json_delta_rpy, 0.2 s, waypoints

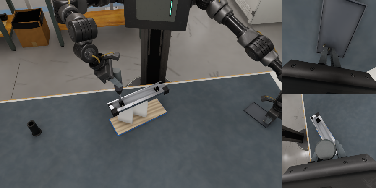R 612 -130 343, -11 51 -85, 97 26 3, 37. L 524 657 15, 0 0 -100, -70 71 0, 12. Base. Camera 1267 30 1099, -62 -6 -78, -10 99 1

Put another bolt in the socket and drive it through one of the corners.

{"right": {"position": {"x": 1.1, "y": 2.3, "z": -4.1}, "rotation": {"roll": -0.3, "pitch": 0.5, "yaw": 0.1}, "grip": 0.25}, "left": {"position": {"x": 0.2, "y": 0.1, "z": -7.2}, "rotation": {"roll": -0.2, "pitch": 0.2, "yaw": 0.0}}}
